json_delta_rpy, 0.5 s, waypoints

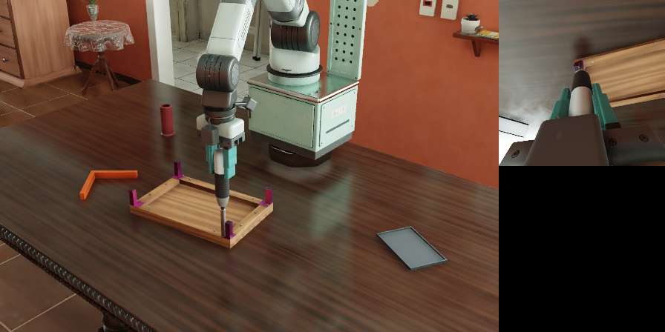R 512 160 202, -1 0 -100, 10 -99 0, 32. Camera 1365 983 815, -67 -58 -46, -65 76 0

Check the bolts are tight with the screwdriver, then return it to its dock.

{"arm": {"position": {"x": -0.7, "y": 0.0, "z": -4.4}, "rotation": {"roll": -0.4, "pitch": 0.0, "yaw": 0.0}, "grip": 0.00}}
